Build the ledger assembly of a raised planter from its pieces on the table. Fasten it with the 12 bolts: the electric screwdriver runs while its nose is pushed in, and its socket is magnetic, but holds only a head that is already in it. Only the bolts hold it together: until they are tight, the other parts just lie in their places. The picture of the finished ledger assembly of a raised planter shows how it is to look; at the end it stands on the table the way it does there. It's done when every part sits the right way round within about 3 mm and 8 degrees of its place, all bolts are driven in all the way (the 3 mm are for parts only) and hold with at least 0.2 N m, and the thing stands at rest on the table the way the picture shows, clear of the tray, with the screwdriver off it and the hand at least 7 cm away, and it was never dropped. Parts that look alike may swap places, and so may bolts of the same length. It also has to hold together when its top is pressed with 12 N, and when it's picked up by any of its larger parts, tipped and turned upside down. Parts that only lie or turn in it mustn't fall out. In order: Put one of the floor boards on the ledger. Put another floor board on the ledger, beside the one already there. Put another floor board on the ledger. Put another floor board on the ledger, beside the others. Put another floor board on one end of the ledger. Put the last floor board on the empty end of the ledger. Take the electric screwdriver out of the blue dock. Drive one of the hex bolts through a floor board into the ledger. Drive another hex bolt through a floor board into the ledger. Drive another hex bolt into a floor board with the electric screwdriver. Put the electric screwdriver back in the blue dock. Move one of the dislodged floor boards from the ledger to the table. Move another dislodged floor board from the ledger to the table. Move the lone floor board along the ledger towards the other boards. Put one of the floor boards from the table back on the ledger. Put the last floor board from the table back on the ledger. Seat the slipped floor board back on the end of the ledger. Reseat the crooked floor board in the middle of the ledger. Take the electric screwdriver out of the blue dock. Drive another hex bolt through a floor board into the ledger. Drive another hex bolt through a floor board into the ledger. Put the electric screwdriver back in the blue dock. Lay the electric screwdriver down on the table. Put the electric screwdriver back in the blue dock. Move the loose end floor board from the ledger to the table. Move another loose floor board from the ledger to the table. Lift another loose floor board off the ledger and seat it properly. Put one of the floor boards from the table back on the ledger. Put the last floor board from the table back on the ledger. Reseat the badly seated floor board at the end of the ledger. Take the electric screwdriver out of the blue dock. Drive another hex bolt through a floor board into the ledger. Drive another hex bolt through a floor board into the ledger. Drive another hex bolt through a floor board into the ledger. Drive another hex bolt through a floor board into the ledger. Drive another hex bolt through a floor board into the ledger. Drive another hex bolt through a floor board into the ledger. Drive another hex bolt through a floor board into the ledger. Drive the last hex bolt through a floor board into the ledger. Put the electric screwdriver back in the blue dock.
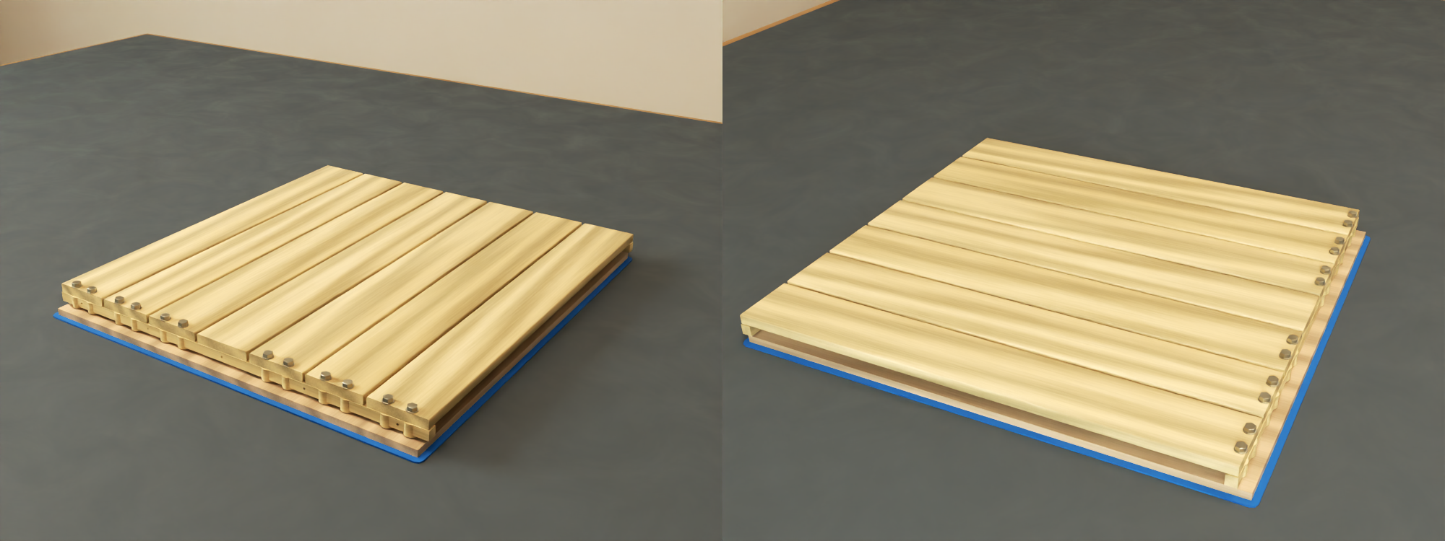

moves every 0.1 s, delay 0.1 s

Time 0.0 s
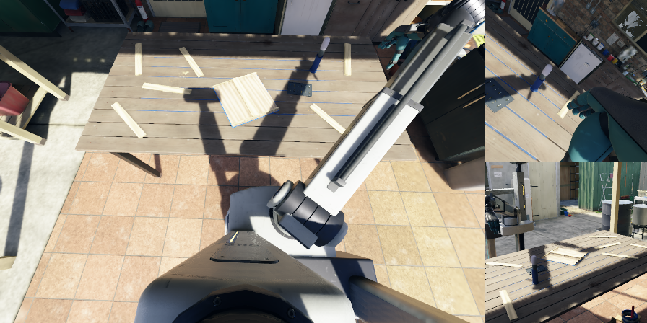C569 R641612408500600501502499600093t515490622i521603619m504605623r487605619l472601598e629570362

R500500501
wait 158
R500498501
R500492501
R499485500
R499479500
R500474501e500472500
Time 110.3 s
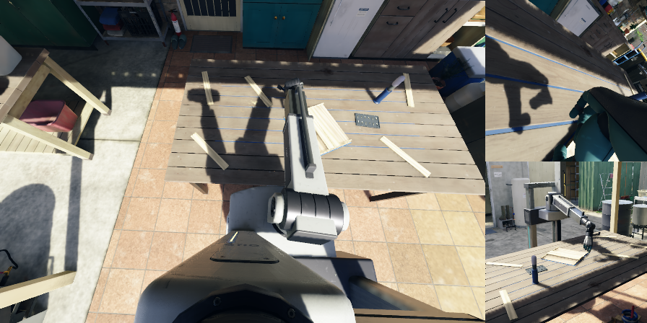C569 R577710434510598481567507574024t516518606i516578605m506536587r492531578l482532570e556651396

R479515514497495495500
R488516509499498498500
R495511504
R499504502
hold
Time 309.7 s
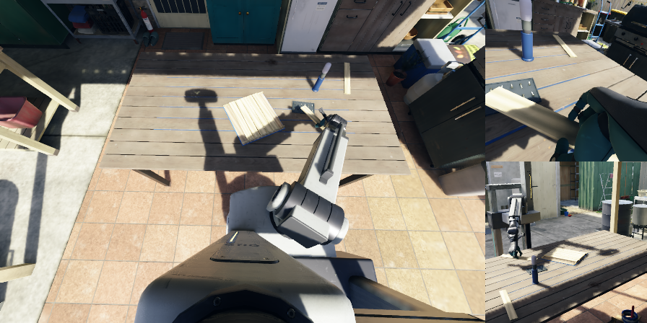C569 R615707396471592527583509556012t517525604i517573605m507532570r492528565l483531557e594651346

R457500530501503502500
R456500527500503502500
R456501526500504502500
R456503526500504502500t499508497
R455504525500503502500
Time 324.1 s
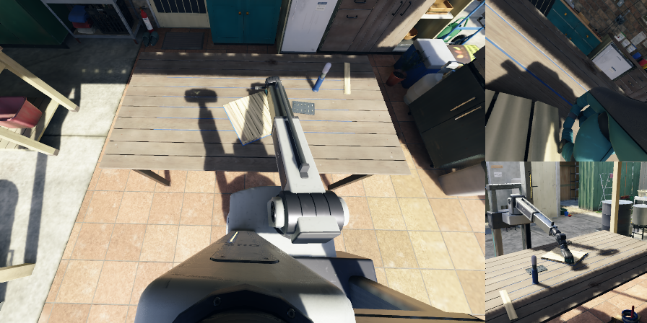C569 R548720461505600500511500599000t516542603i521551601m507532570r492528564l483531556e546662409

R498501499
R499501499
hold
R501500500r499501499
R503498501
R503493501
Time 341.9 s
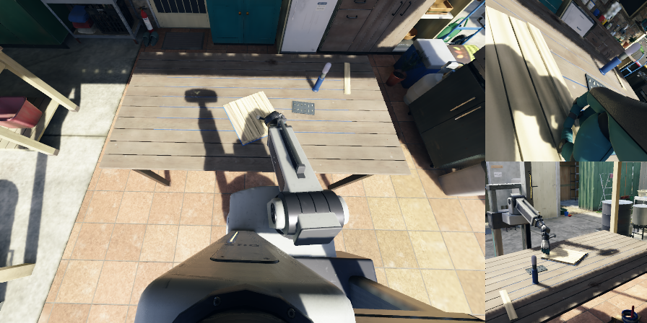C569 R556719396505600498552500585000t517542603i521551601m507533570r492529564l483531556e543658350

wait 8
R501500500
R501499500
R502499501
R502499502
R503500502
R503501502
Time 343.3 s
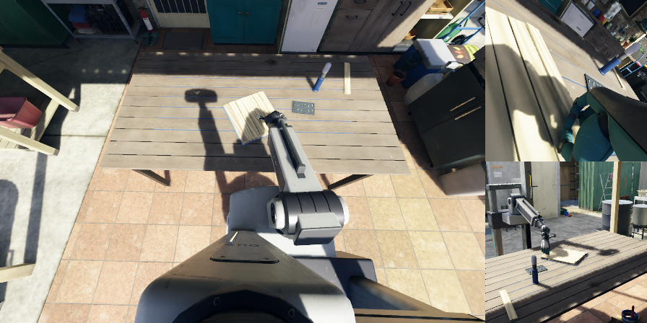C569 R556718397505600498552500585000t517542603i521551601m507533570r492529564l483531556e544657350

R503500502
R503499502
R503500502
R503500502
hold
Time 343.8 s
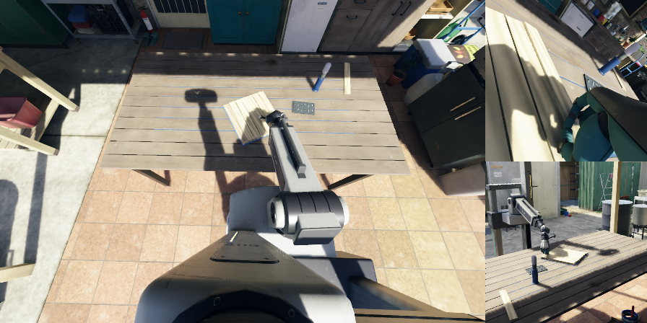C569 R558718397505600498552500585000t517542603i521551601m507533570r492529564l483531556e545657351

hold
R501501501
hold
hold
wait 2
R500499500
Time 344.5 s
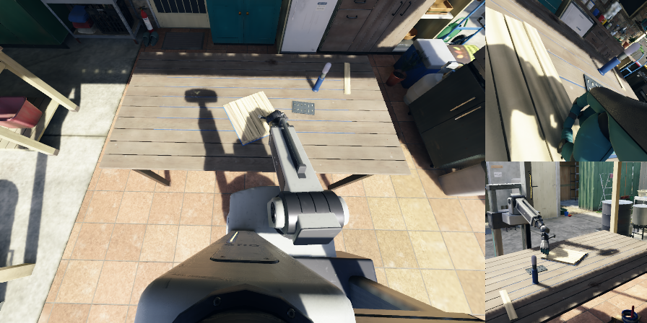C569 R558718398505600498552500585000t517542603i521551601m507533570r492529564l483531556e545657351

R499497500
R500494500
R501491500
R501492500
hold
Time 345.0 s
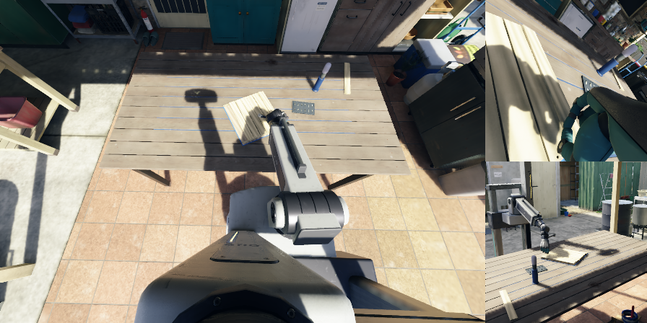C569 R558715397505600498552500585000t517542603i521551601m507533570r492529564l483531556e545654350

hold
R500501501
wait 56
R501501500
R500504500
R499505501
R500505501
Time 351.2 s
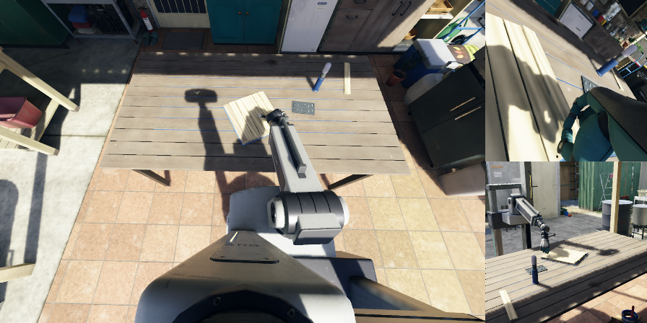C569 R557716397505600498552500585000t517542603i521551601m507533570r492529564l483531556e544656350

R500506501
R500506500
R500504500
hold
hold
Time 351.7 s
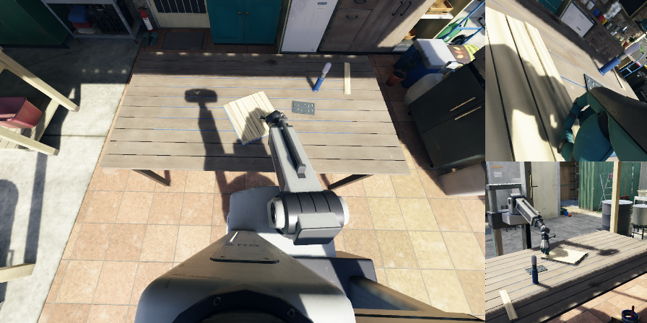C569 R557718397505600498552500585000t517542603i521551601m507533570r492529564l483531556e544657350

hold
hold
hold
R500501501
R500502501
R501502501
hold
hold
hold
R500500501
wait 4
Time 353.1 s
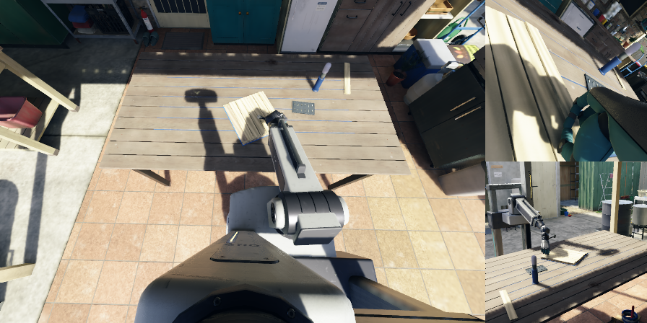C569 R557719397505600498552500585000t517542603i521551601m507533570r492529564l483531556e544658350

hold
R501499501
R502499501
R503499502
R503500502
R503500501
R503500501
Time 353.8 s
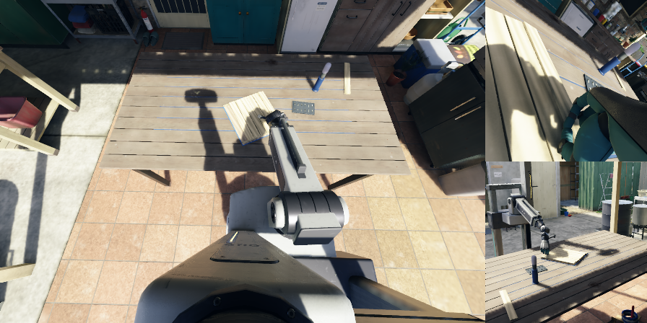C569 R558718398505600498552500585000t517542603i521551601m507533570r492529564l483531556e545657351

R503500502
R503501502
hold
hold
R501500501
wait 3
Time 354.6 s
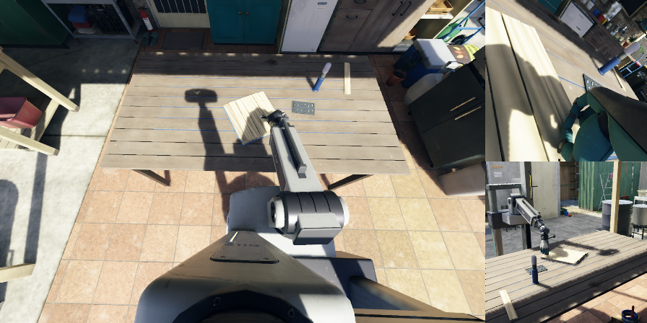C569 R559718398505600498552500585000t517542603i521551601m507533570r492529564l483531556e546657351

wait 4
R500498499
R499496499
R500493500
R501491501
hold
R500498501
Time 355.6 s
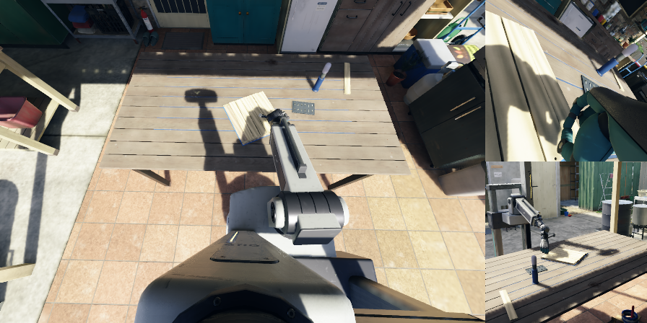C569 R559715398505600498552500585000t517542603i521551601m507533570r492529564l483531556e546655351

R500500501
hold
hold
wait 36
R503500500500504500500
R507498497500510500500
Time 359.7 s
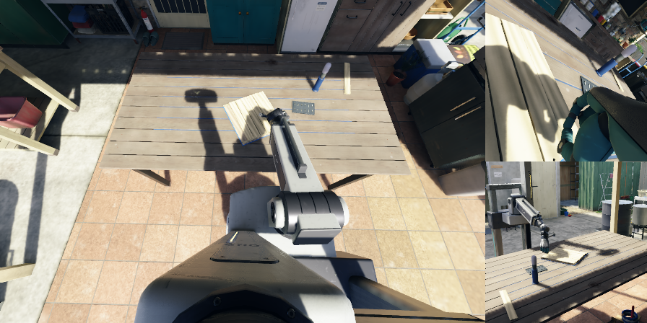C569 R559715398505600498554500584000t517542603i521551601m507533570r492529564l483531556e546655351

R510498494500515500500
R511499491500517500500
R511500491500517500500
R511501491500517500500
R510502492499517500500
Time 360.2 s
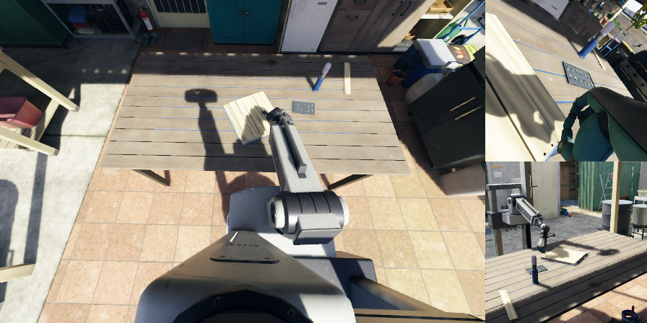C569 R564714393503600497577500564000t517542603i521551601m507533570r492529564l483531556e545654351

R509503492499518500500
R509505493500516500500
R509507493500514500500
R507507496499509500500
hold
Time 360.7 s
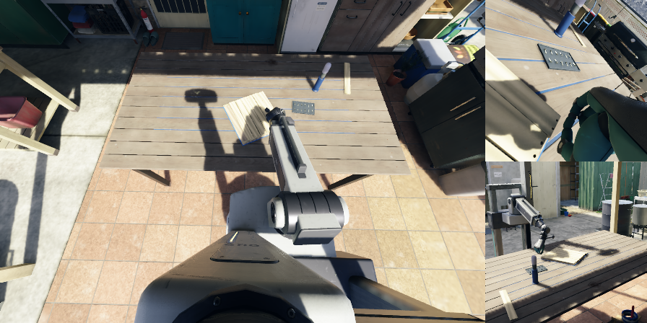C569 R569717389501600496591500541000t517542603i521551601m507533570r492529564l483531556e545657353

hold
hold
hold
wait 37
R500504500
R500508500
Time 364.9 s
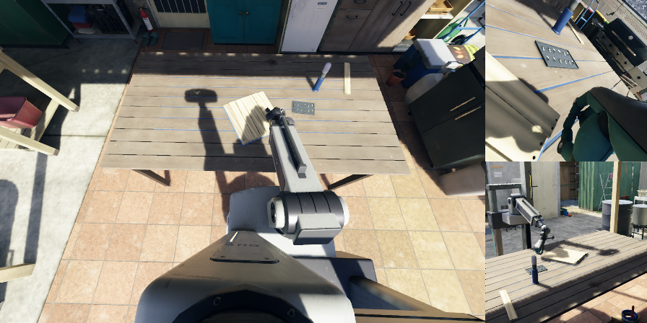C569 R569718389502600496591500541000t517542603i521551601m507533570r492529564l483531556e545657354

R500508500
R500505501
R500504501
R500505501
R500504501
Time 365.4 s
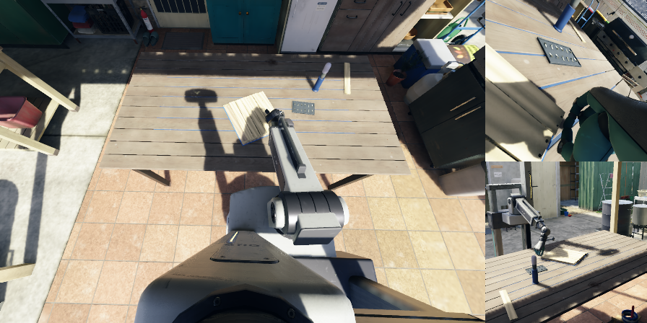C569 R568721389502600496591500541000t517542603i521551601m507533570r492529564l483531556e545660354

R499501502
R499500503
R500500504
R500500503
R500500503
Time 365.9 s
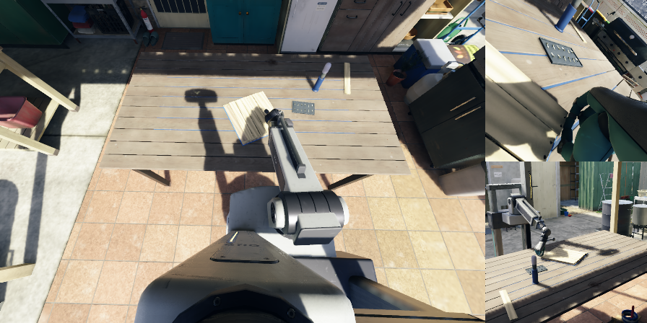C569 R568721390502600496591500541000t517542603i521551601m507533570r492529564l483531556e544660355

R499500503
R499500502
R499500502
R500500501
R501499499
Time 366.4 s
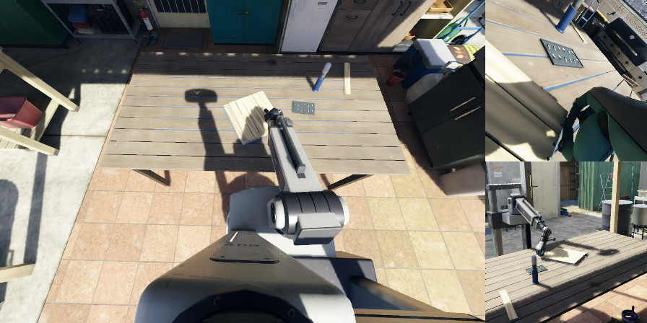C569 R567721391502600496591500541000t517544601i521550601m507533570r492529563l483531557e544660356

R502498498
R502496497
R502493497
R502492497
R502492498
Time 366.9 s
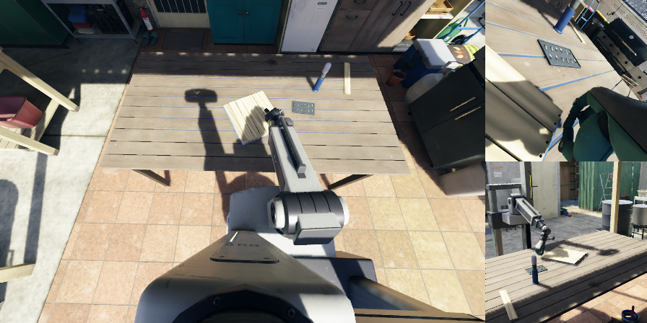C569 R568718389501600496591500541000t517544601i521550601m507533570r492529563l483531557e544658354

hold
R501498500
hold
hold
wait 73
B501499500
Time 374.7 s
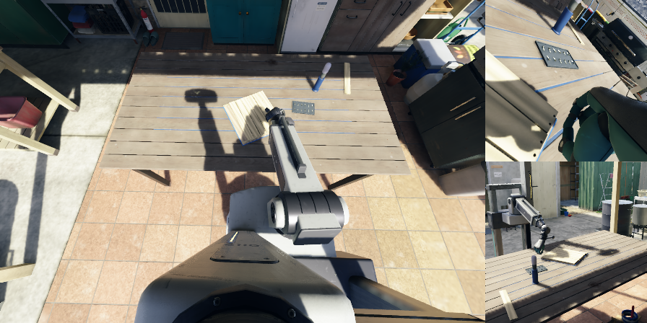C569 R568717389501600496591500541000t517544601i521550601m507533570r492529563l483531557e545656353

B507492500
B516482500
B525472500
B532464500
B538458500
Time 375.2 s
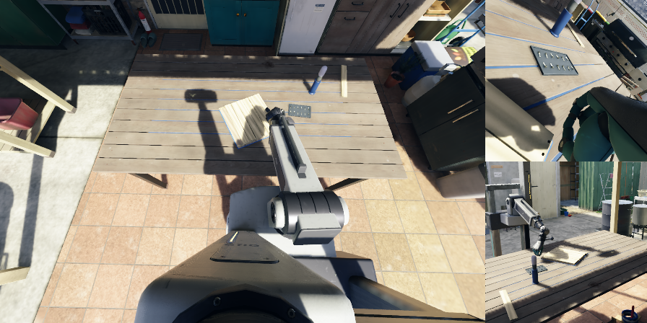C569 R574715393501600496591500541000t517544601i521550601m507533570r492529563l483531557e548655356

B539457500
B538457500
B534462500
B528470500
B518480500
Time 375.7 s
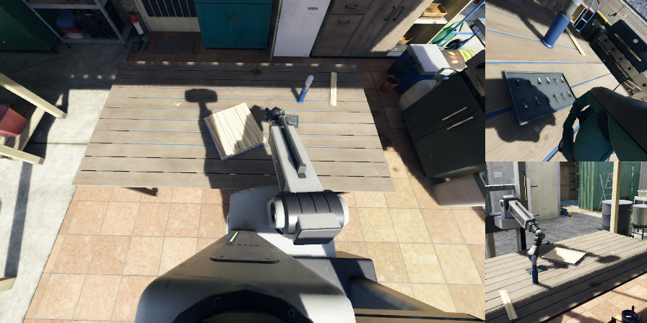C569 R569720390501600495591501541000t517544601i521550601m507533570r492529563l483531557e544659354

B509490500
hold
hold
hold
hold
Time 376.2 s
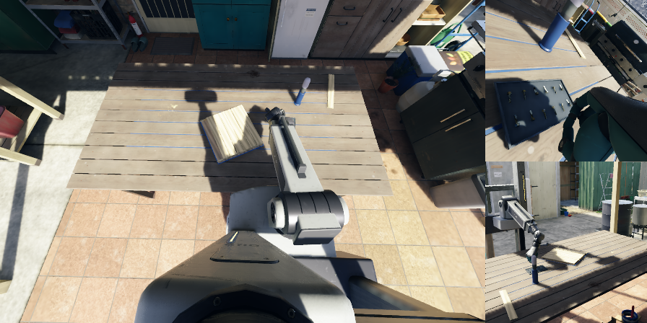C569 R563714385502600496591500541000t517544601i521550601m507533570r492529563l483531557e539653350

hold
hold
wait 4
R501499501
R502492502t502499502i500500499m500500503r500500503l500500502
R505483504t499486505i498514503m500502509r500499506l500500505
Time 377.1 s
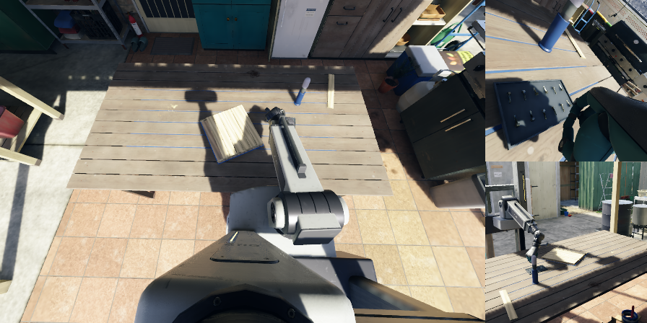C569 R563712385501600496591500541000t517544602i521550601m507533570r492529563l483531557e539652350

R508474507500501500500t499477505i497524504m500502513r500501509l499501510
R511468511501503501500t499477503i496526504m500503510r499502509l499501509
R515463513502504502500t499485501m500502508r499502508l499501507
R518460515503505502500t500493500i498507500m500502505r499502506l499501506
R522462518504506502500
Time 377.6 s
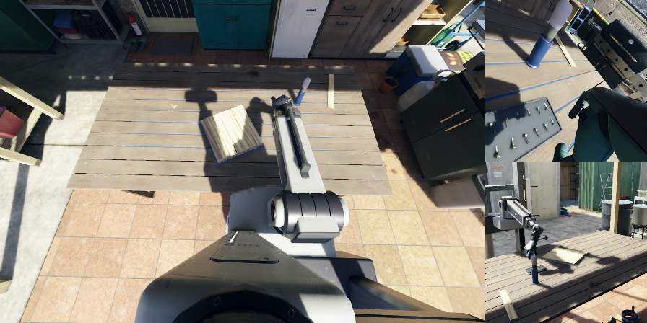C569 R570694391499600498593502536024t516519607i517578605m507536585r491530576l482532569e545637354

R526468521505507502500r500501502
R533479525506509502500
R540490529506510502500
R542495530506510502500
R543497529506510502500
